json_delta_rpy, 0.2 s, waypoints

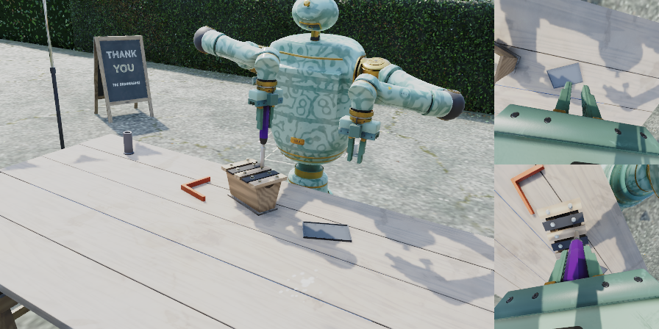R 418 -9 281, 0 0 -100, -93 38 0, 28. L 418 311 238, 0 0 -100, 1 100 0, 20. Base. Camera 1628 649 692, -80 -47 -38, -52 85 4

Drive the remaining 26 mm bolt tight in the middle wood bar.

{"right": {"position": {"x": -0.1, "y": -0.7, "z": -2.5}, "rotation": {"roll": 0.0, "pitch": 0.0, "yaw": -0.3}, "grip": 0.00}, "left": {"position": {"x": 0.4, "y": -0.6, "z": 0.0}, "rotation": {"roll": 0.2, "pitch": -0.8, "yaw": 0.0}}}
